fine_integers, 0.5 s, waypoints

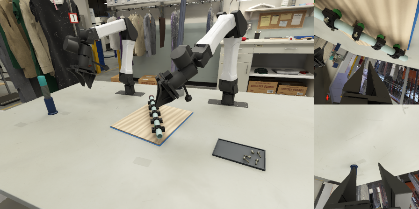R 312 -402 127, 40 -13 -91, 31 95 0, 61. L 397 34 104, 41 -72 -56, 77 60 -21, 12. Camera 971 268 381, -84 -35 -41, -37 93 -4
31225,-40233,12673,4213,26847,-891,6138,39721,3426,10449,8844,20816,-7321,1206

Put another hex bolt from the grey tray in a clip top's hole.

31291,-40206,12660,4175,26851,-898,6138,44574,11831,8158,814,25329,-6096,1664
